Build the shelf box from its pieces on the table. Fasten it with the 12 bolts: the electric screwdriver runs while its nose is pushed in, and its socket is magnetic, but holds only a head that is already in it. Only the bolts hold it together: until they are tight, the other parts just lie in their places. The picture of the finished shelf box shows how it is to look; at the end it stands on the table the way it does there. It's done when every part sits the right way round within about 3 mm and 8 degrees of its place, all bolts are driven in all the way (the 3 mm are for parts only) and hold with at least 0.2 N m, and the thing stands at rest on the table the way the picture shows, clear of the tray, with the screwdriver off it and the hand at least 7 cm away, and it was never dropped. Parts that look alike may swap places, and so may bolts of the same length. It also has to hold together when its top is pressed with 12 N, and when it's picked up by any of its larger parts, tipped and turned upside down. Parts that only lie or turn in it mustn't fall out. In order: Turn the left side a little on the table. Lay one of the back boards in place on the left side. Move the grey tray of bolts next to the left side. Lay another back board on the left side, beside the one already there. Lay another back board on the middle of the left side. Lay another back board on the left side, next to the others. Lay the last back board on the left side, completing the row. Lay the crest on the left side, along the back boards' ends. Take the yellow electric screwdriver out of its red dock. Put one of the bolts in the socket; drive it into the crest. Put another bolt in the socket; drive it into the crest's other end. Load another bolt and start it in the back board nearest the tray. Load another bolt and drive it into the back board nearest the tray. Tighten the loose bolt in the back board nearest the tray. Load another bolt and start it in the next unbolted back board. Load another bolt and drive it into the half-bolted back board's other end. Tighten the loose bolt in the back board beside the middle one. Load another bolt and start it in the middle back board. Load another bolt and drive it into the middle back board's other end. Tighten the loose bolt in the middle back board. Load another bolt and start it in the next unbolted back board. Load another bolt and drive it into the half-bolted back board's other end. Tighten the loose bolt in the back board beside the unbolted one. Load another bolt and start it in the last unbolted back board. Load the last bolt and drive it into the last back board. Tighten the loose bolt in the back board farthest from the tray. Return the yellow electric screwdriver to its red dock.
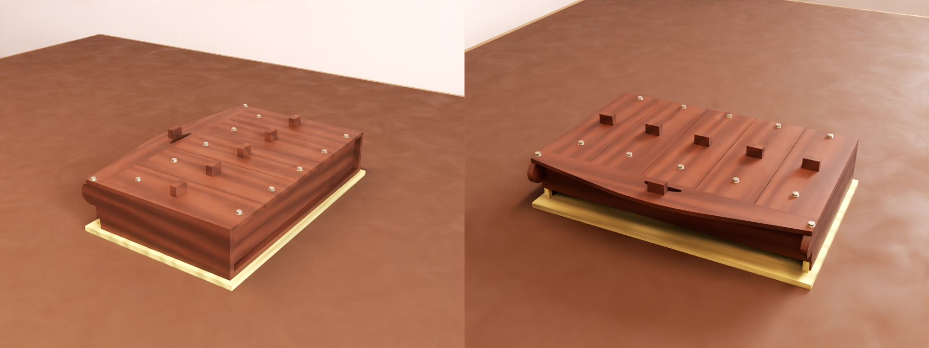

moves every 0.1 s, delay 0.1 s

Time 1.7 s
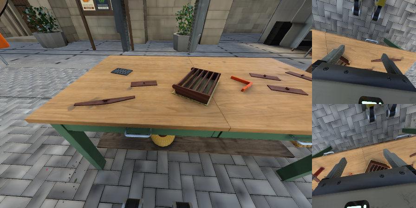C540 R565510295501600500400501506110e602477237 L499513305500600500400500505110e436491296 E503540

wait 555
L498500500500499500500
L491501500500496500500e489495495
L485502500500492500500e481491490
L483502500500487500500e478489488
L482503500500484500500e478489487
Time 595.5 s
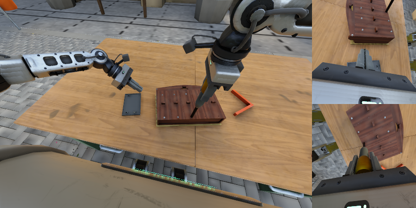C555 R538567306501600500520500598034e603509276 L480597340572568485480500402002e392540298 E511555

hold
hold
hold
hold
hold
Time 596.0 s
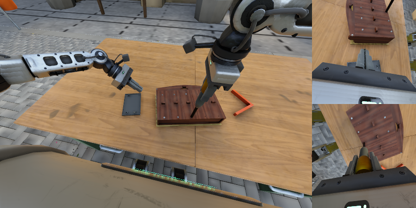C555 R538567306501600500521500598034e603509276 L480597340572568485480500402002e392540298 E511555

hold
hold
hold
hold
hold
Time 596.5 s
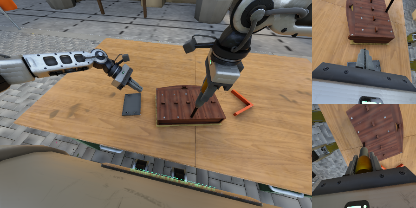C555 R538567306501600500521500598034e603509276 L480597340572568485480500402002e392540298 E511555

hold
hold
hold
R500503500500498500500
R500499500500495500500
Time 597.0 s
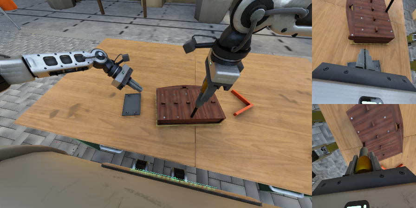C555 R538567306501600500521500598034e603509276 L480597340572568485480500402002e392540298 E511555

R501494500500495500500
R501491500
R500490500
hold
hold
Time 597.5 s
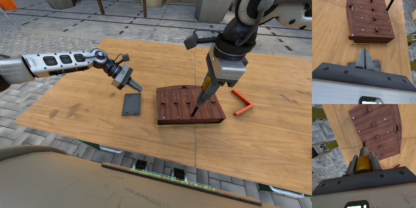C555 R538564306501600500515500599034e603508275 L480597340572568485480500402002e392540298 E511555

hold
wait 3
R501496501
R501489505
R500483513500501500500
R499483528
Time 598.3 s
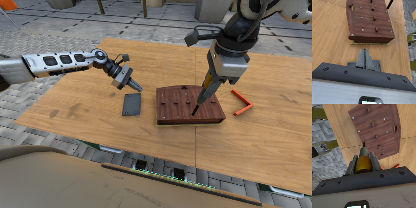C555 R538562306501600500515500599034e603507275 L480597340572568485480500402002e392540298 E511555

R499486540500502500500
R500492546
R501497547501502500500
R501503545501502500500
R501507538501502500500
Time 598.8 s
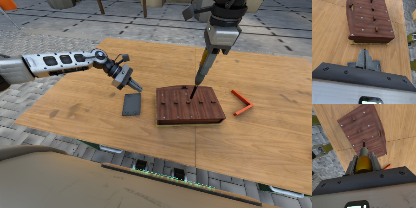C555 R538556327501600499519501598034e594506282 L480597340572568485480500402002e392540298 E511555

R500510524
R500510512
R500506504
hold
R500499500
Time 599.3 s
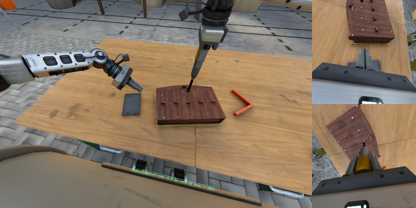C555 R539561339501600500520500598034e588510287 L480597340572568485480500402002e392540298 E511555

hold
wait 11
R499500500
R498503500
R496506500
R496507500
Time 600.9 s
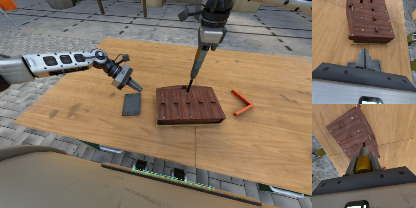C555 R538562339501600500520500598034e588510287 L480597340572568485480500402002e392540298 E511555

R497507500
R499505499
R500504500
R500502501
R500501501
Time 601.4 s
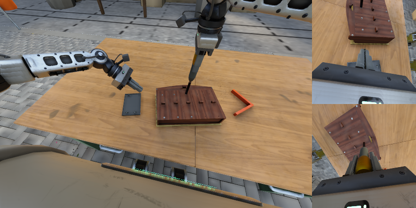C555 R537565339501600500520500598034e587512288 L480597340572568485480500402002e392540298 E511555

R499501500
hold
R499501499
R500502498
hold
